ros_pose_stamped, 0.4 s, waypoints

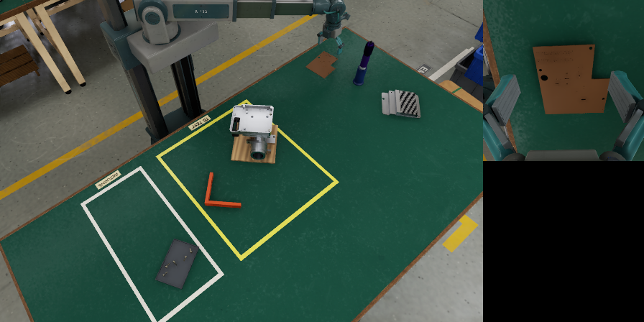R 450 618 64, -1 7 -100, 99 10 0, 95. Base. Camera 1283 -489 1185, -45 31 -84, 62 78 -5
pose: {position: {x: 0.4499, y: 0.6182, z: 0.0640}, orientation: {x: -0.670, y: -0.742, z: -0.026, w: 0.027}}
gripper: {position: 0.0954}
base: {forward: 0.0000, left: 0.0000, turn_left: 0.000}

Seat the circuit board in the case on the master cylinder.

pose: {position: {x: 0.4499, y: 0.6208, z: 0.0513}, orientation: {x: -0.670, y: -0.742, z: -0.025, w: 0.027}}
base: {forward: 0.0000, left: 0.0002, turn_left: 0.000}
